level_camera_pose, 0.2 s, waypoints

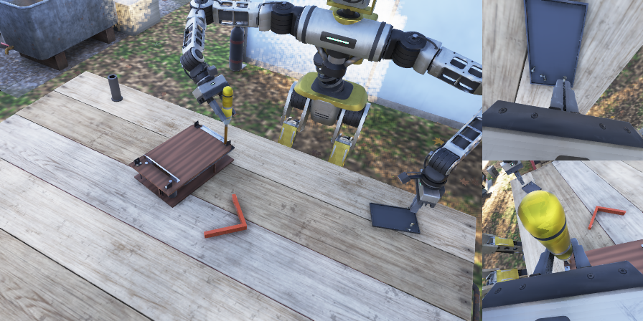R -5 710 940, 58 64 -51, -66 0 -75, 33. L 608 878 714, 0 100 0, 28 0 96, 2. Base. Camera 921, 4 70 71, 100 -6 0
R499678485558564449434500425033 L652720428500600500528500596002 B500500500

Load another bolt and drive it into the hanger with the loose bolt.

R499677485558564449434500425024 L652720428500600500528500596000
